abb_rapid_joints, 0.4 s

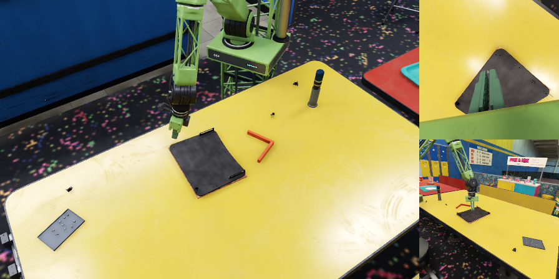R joints -9 40 116 -35 21 114, 793 64 870, 14 -18 -97, -95 -32 -8, 5. Torso joints 630. Base. Camera 1606 722 1971, -58 -35 -73, -49 87 -3
MoveAbsJ [-8.8,40.1,116.2,-35.1,20.6,113.5], vmax, fine, tool0;
g_MoveTo 5.2;
Set_torso [630.0];
Set_base [0.0,0.0,0.0];

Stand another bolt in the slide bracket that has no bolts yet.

MoveAbsJ [-10.2,40.1,119.4,-29.9,20.4,127.8], vmax, fine, tool0;
g_MoveTo 0.0;
